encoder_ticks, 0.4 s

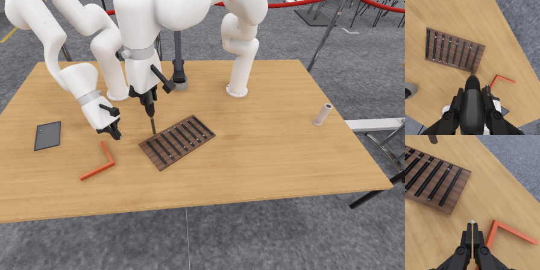R joints 71 -34 -88 166 -31 -2 -48, 437 -268 860, 44 45 -78, 81 -57 12, 2. L joints 34 28 19 66 -8 87 102, 471 -109 1075, -2 0 -100, 77 -63 -1, 30. Camera 1005 -18 1514, -63 11 -77, 11 99 6
2858,1659,1046,3940,1700,2022,1500,2,2435,2369,2263,2799,1959,3042,3208,30

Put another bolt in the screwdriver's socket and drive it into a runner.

3256,1621,812,3980,1832,1687,1495,1,2435,2369,2263,2797,1959,3044,3208,0
